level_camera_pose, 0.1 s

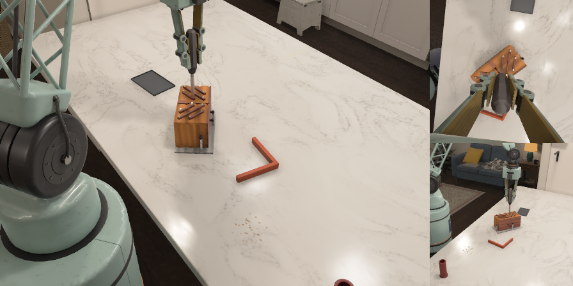R -68 572 1042, 3 100 -1, 74 -1 67, 28. Base. Camera 822, 0 65 76, 100 0 0
R483643510503600499574499567028 B500500500

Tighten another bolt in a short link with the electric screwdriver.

R483643511502600499574499567000
